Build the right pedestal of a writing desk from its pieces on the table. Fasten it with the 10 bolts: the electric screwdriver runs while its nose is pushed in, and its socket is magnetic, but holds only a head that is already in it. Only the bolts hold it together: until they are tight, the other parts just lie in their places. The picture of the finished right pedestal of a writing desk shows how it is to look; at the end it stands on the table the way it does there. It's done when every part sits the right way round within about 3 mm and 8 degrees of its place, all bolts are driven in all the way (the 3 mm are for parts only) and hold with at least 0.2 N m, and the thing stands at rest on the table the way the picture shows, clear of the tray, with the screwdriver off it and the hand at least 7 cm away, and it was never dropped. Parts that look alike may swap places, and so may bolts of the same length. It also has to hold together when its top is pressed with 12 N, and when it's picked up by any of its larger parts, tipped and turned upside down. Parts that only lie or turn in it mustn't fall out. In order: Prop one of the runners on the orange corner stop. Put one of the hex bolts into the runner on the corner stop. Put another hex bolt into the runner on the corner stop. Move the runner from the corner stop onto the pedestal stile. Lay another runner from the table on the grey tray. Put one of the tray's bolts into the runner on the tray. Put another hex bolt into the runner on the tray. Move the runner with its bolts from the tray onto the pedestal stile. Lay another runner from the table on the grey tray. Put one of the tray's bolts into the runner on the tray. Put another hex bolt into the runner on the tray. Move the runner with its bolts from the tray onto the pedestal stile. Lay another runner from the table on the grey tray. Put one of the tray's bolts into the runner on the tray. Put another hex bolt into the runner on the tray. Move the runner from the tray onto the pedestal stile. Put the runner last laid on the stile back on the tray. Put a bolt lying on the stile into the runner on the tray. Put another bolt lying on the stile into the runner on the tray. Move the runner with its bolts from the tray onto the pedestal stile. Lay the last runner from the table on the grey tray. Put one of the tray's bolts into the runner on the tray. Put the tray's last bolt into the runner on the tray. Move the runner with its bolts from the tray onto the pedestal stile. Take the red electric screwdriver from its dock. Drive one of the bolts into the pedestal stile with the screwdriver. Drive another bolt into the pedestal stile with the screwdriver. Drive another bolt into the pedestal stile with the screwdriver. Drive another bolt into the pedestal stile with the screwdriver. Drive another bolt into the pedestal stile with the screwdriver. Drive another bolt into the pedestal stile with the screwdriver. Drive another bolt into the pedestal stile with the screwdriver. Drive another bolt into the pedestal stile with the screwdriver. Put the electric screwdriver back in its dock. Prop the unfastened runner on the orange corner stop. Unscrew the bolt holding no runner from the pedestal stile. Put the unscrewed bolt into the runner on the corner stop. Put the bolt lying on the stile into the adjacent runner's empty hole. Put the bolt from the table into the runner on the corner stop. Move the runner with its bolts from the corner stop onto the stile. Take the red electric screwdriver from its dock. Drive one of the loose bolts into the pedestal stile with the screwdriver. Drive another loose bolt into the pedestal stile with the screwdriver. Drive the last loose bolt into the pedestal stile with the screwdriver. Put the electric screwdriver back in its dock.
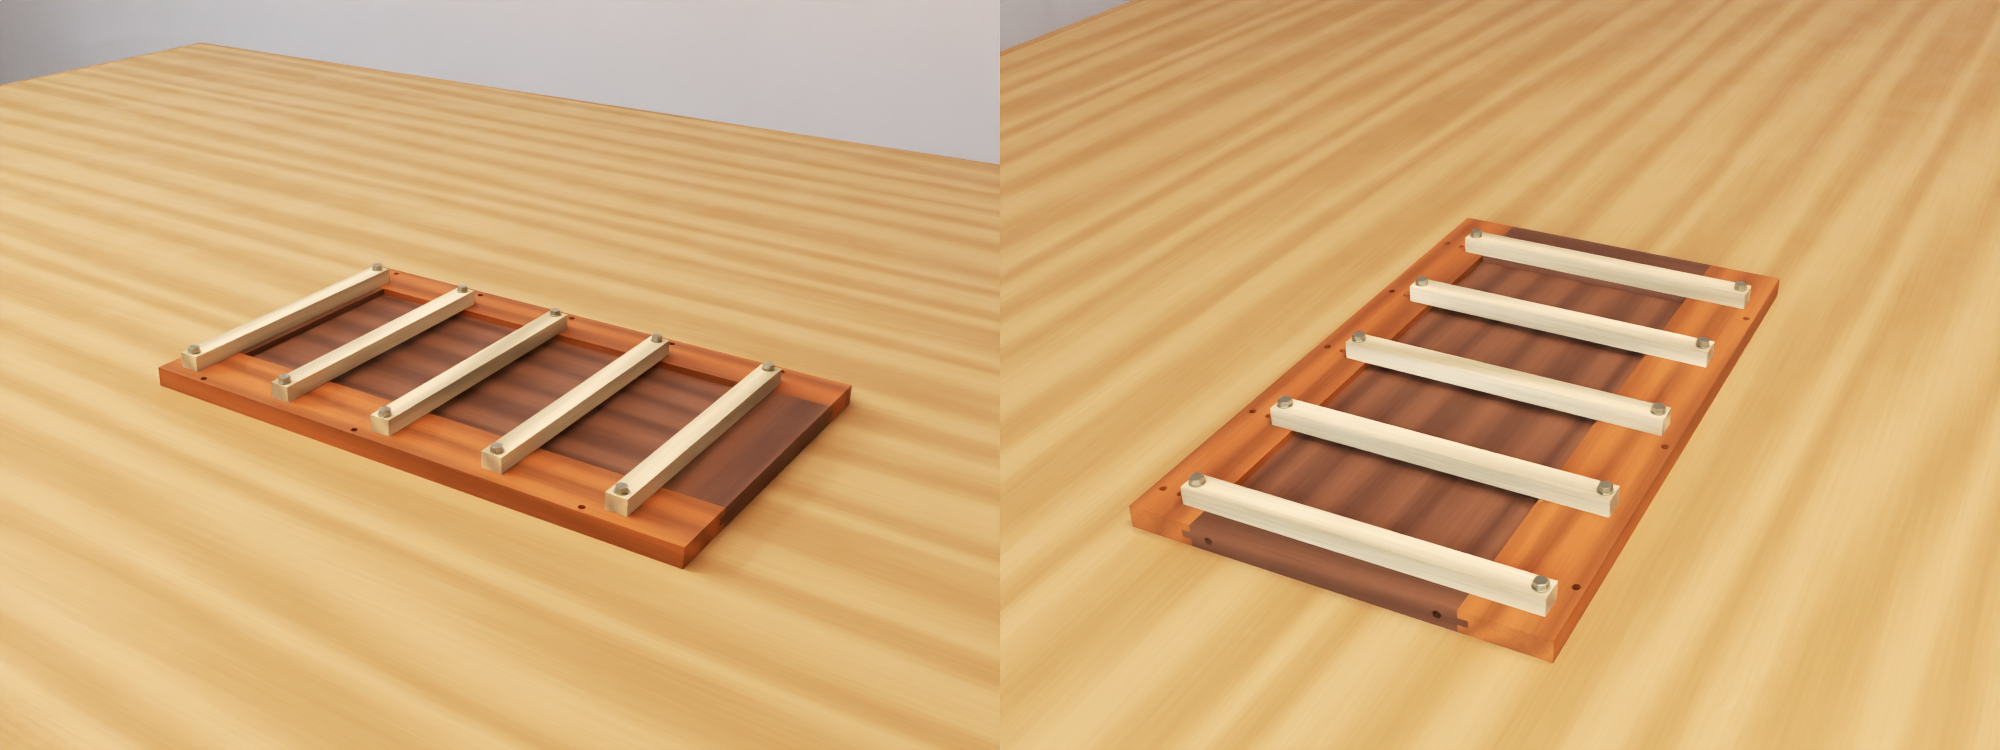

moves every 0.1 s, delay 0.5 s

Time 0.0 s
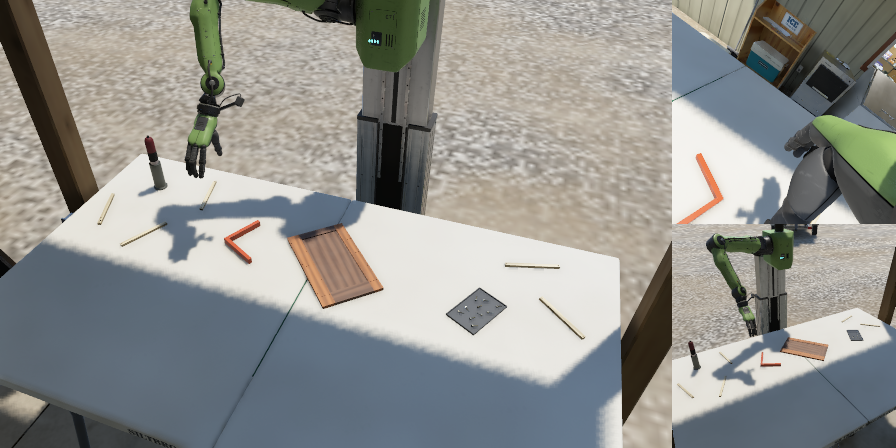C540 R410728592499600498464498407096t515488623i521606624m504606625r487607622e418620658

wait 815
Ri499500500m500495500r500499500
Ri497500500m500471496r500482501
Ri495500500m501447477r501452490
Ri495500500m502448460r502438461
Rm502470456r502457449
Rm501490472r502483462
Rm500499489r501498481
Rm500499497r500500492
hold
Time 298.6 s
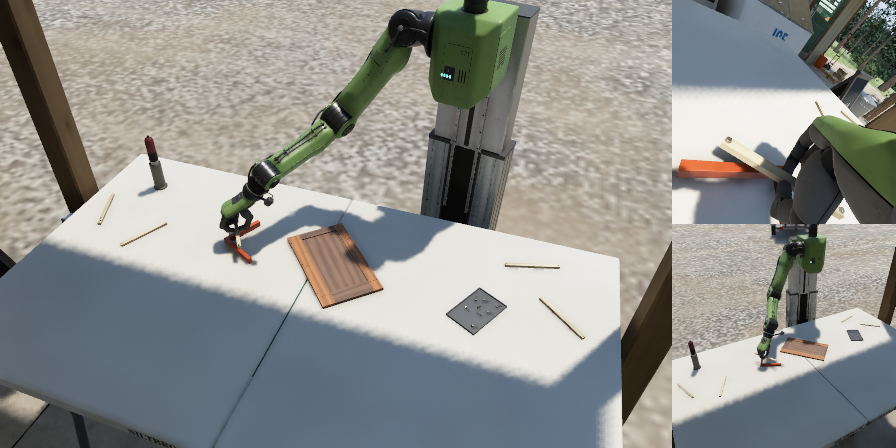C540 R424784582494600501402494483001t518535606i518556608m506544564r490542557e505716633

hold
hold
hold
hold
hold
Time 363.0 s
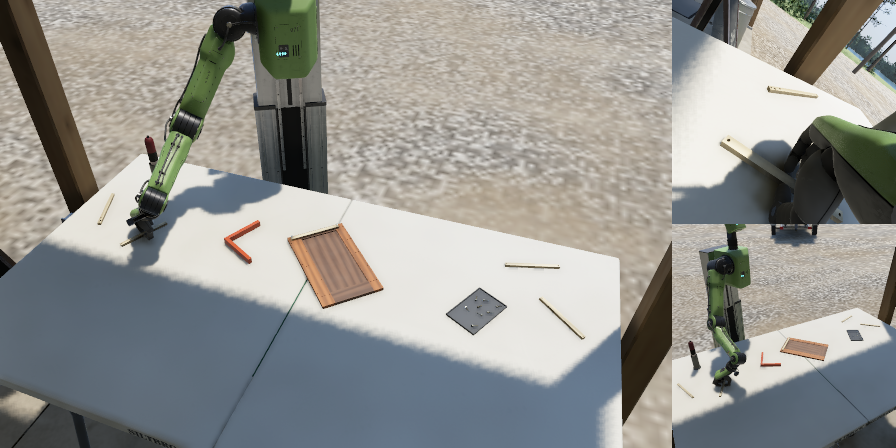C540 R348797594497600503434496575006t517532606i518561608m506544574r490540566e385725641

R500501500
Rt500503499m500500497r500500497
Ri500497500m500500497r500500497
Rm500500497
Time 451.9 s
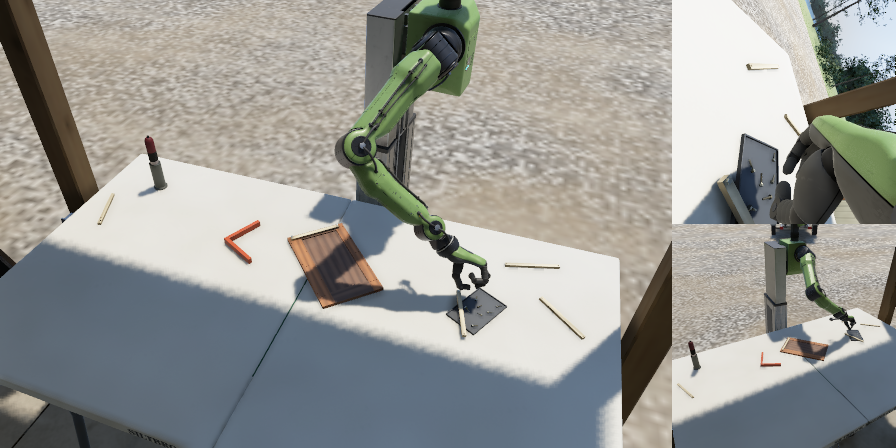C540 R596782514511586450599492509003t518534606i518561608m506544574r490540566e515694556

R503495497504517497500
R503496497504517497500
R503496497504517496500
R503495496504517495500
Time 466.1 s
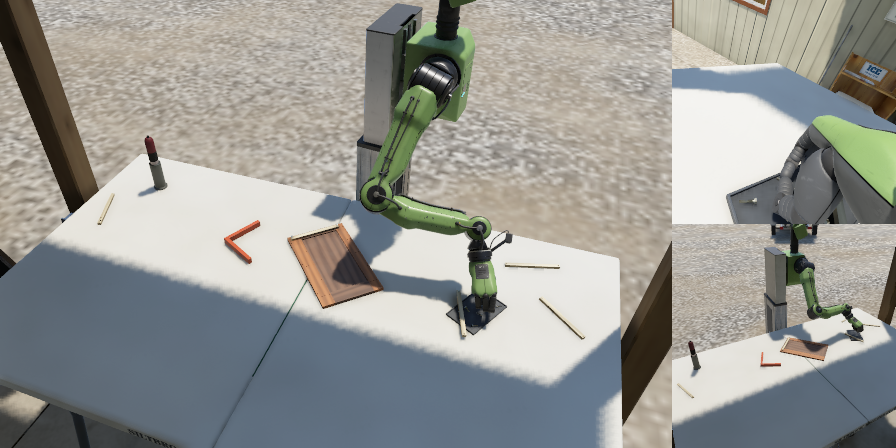C540 R606791505519597484483487402000t517539606i519552608m506544569r490541561e530736561

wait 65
R502499499499498501500
R503498497499495502500
R505497496498491503500
R506495495497489503500
R506495494496488504500
R506496495496489504500
R505497496497491503500
R503497497498494501500
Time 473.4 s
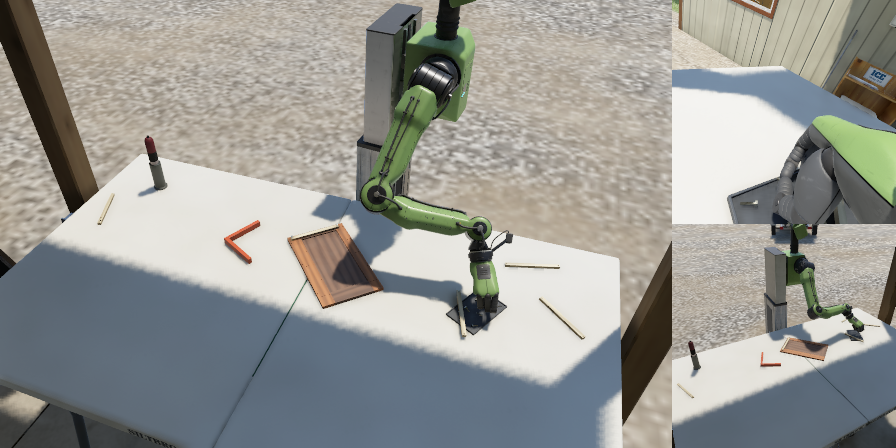C540 R608790504517597483491484402000t517539606i519552608m506544569r490541561e531735560

R501498499499497500500
hold
hold
hold
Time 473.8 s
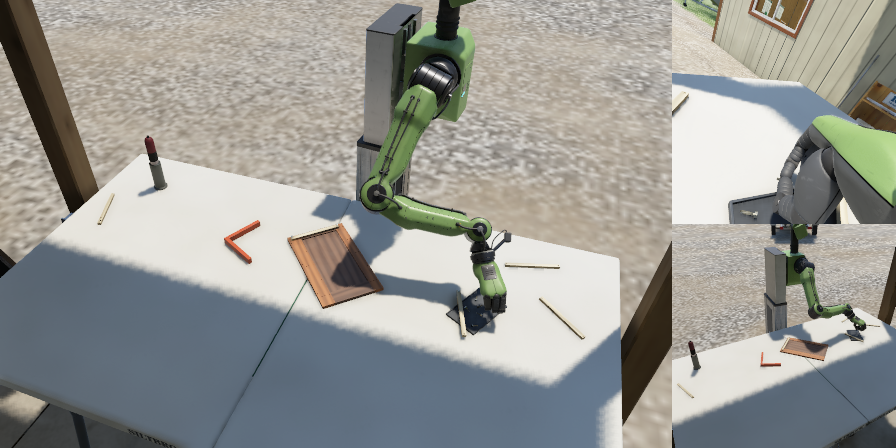C540 R610788501515597481508479402000t517539606i519552608m506544569r490541561e530733558

hold
R500498500
R500493500e501494500
R500486500e501487501
R500483500e501484501
R500487500
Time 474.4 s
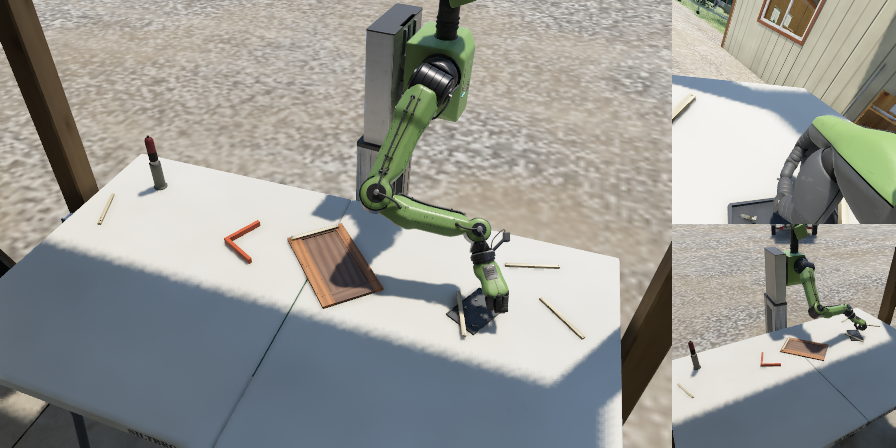C540 R610788501515597480510479403000t517539606i519552608m506544569r490541561e530732558

hold
hold
hold
hold
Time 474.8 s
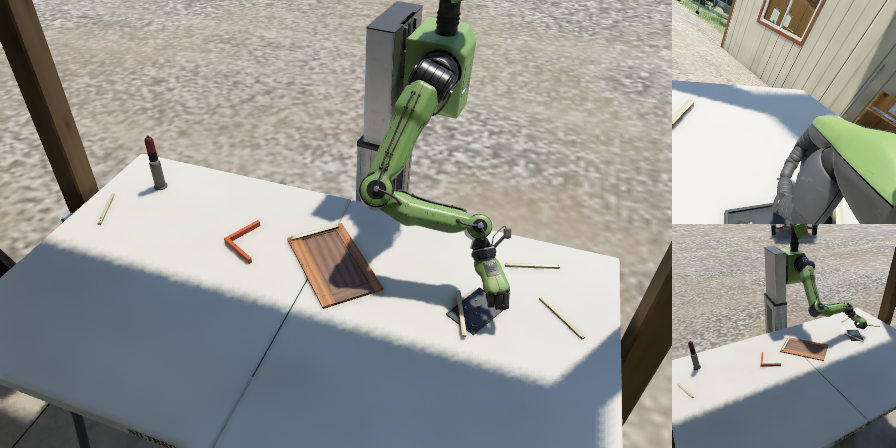C540 R611783501515597480510479403000t517539606i519552608m506544569r490541561e530727558

hold
hold
hold
hold
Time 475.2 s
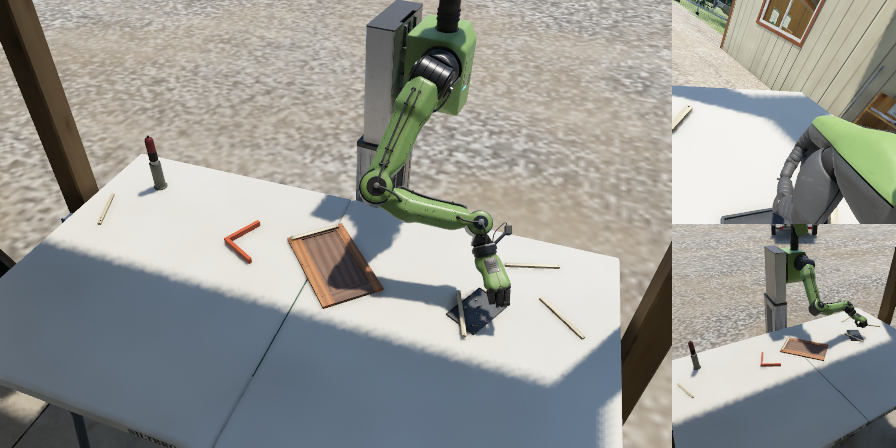C540 R610782501515597480510478403000t517539606i519552608m506544569r490541561e530726557

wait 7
R500499500500499501500
R500496498499497502500
R500494497498495503500
R500495495497491505500
R500497494496488506500
R499499493496486507500
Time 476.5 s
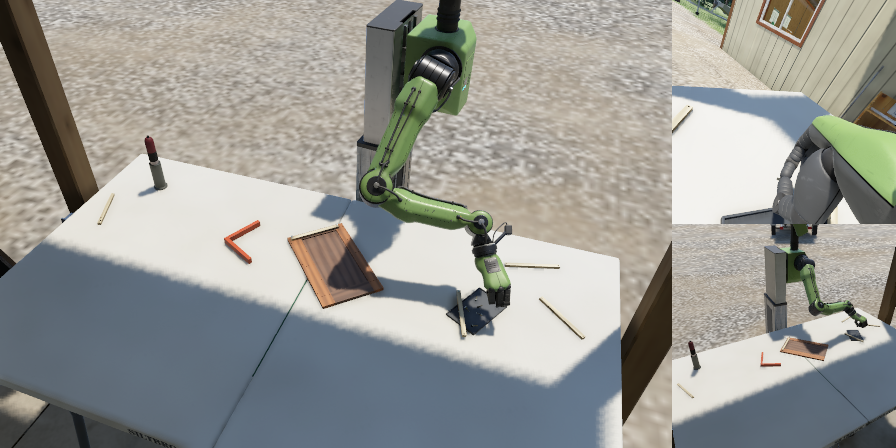C540 R610781501515597480510478403000t517539606i519552608m506544569r490541561e530726557

R497501492495486508500
R496502492495485509500
R496503493495485509500
R496503494495485508500
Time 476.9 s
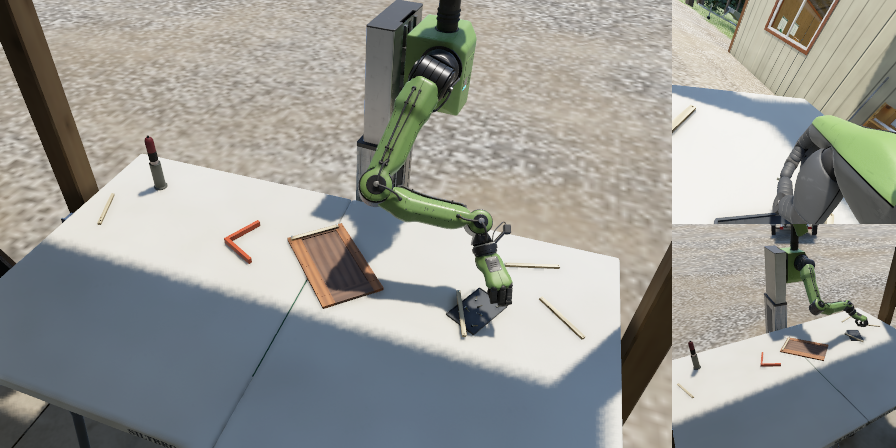C540 R611779499512596477521474406000t517539606i519552608m506544569r490541561e528723555

R497503494495485508500
R496504493495485508500
R495504493494485508500
R495503494494485508500
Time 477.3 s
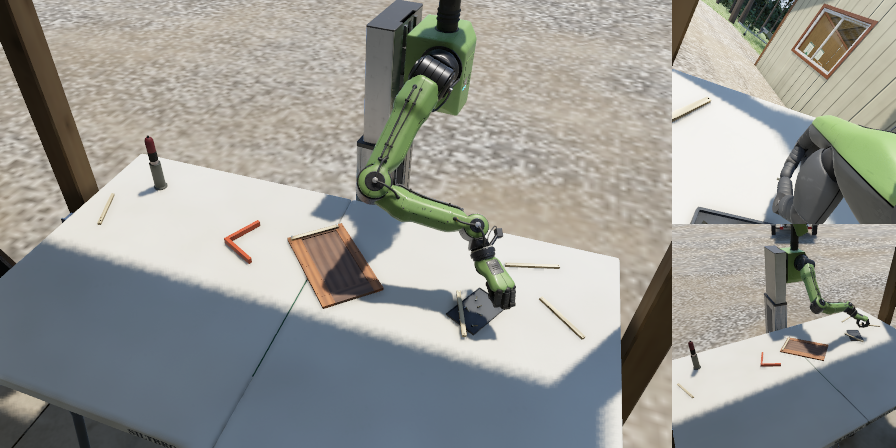C540 R609780496506595471545471415000t517539606i519552608m506544569r490541561e526719553

R495503495494486508500
R495503495494486508500
R495503495494485508500
R494503495493485508500
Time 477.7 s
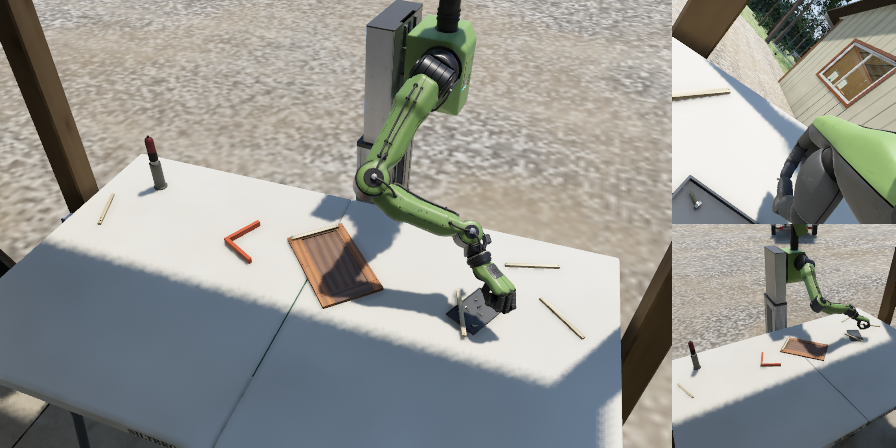C540 R607782493501593464566472430000t517539606i519552608m506544569r490541561e525715551

R494503495493485507500
R494503495493485507500
R493503496493485507500
R492503496493485507500
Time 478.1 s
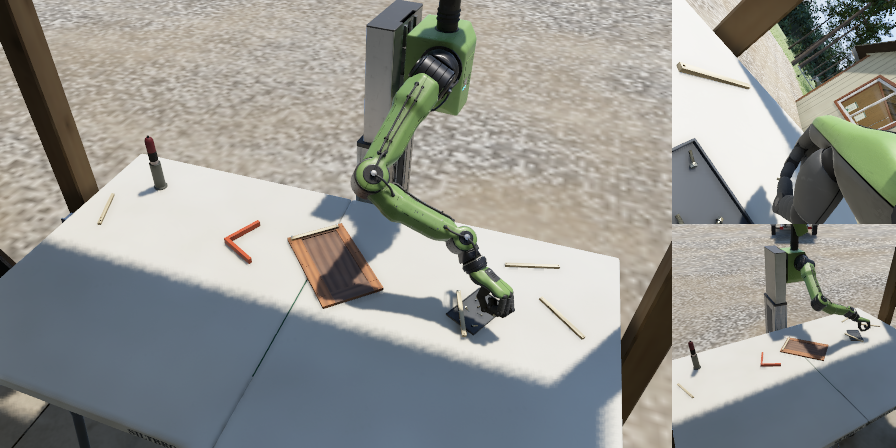C540 R605783490499589455583475449000t517539606i519552608m506544569r490541561e524712550

R492502496493485506500
R493502496493485506500
R492502497492485506500
R492501497492485507500
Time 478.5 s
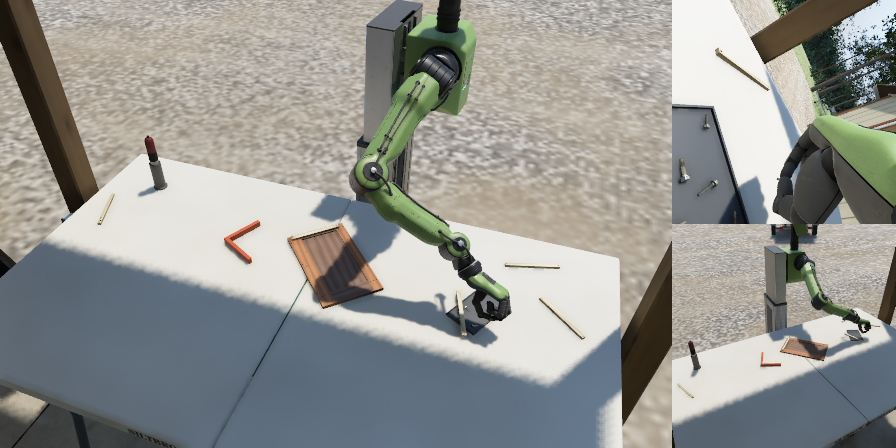C540 R603784488500584446594482472000t517539606i519552608m506544569r490541561e523709549

R492500497493485506500
R492501498493485506500
R492501498492485506500
R492501498492485505500
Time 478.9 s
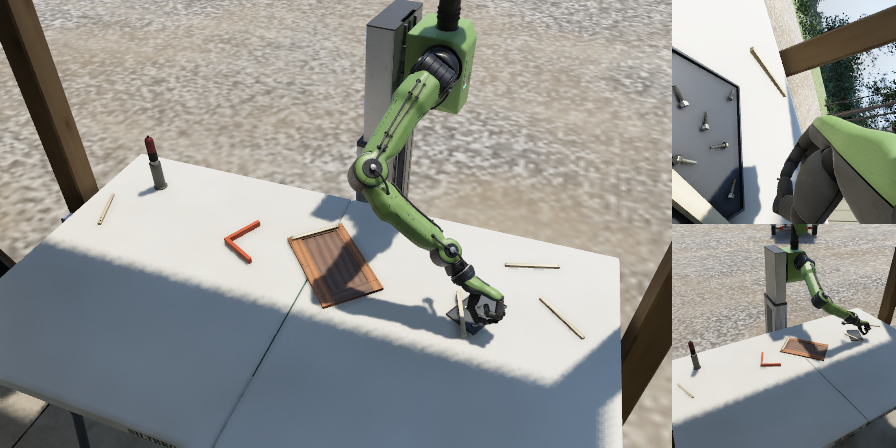C540 R600785486506578438599489496000t517539606i519552608m506544569r490541561e522707549

R491501499492485505500
R491500499492485504500
R490500500492485504500
R488502501492487504500
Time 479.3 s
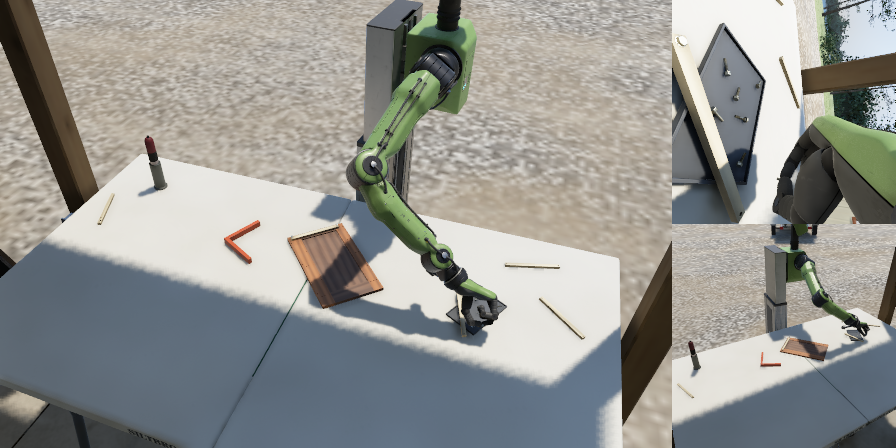C540 R597785484514571431598500520000t517539606i519552608m506544569r490541561e522704547

R489503502492488503500
R490505503494492501500
R491507504496497500500
R495505503498499500500
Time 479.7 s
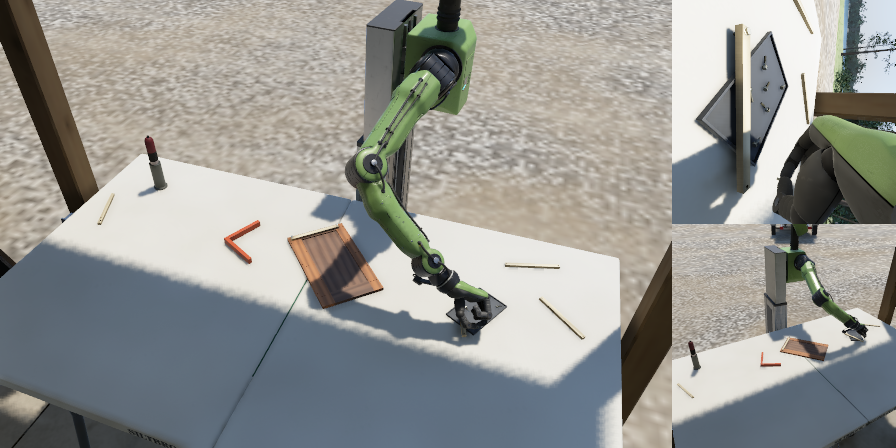C540 R593785484526564427591510541000t517539606i519552608m506544569r490541561e521702547

hold
hold
hold
hold
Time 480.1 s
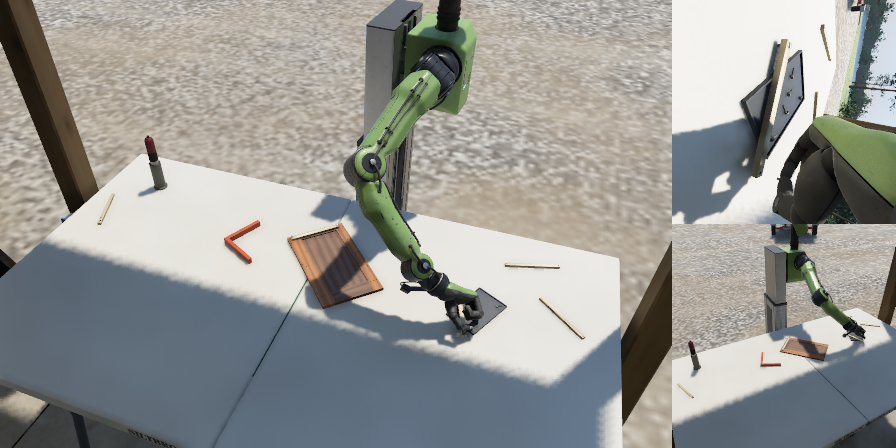C540 R589787485535557426583517553000t517539606i519552608m506544569r490541561e520703549

hold
hold
hold
hold
